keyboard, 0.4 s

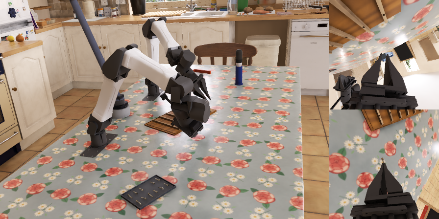R 35 540 1134, 24 81 54, 73 -52 45, 2. L 156 541 1407, 59 63 -51, 81 -49 33, 12. Camera 1389, -3 38 92, 100 7 0

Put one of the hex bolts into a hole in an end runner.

R> d4 r25 w73 i12 j3 x2 L> a56 r15 s65 k8 e8 l7
